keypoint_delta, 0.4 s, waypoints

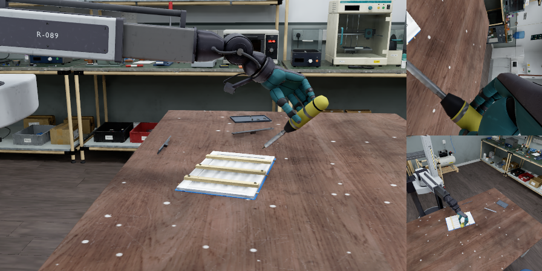R 240 238 1062, 50 75 -44, 64 3 77, 28, tips 15 22 122, 20 65 123, 5 64 123, -12 64 120, -28 61 108. Base. Camera 1165, 0 26 97, 100 0 0

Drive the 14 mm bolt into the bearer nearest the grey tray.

R523515553531486509508485488t500527491i500488497m500488495r500497499l500500500 B500500500
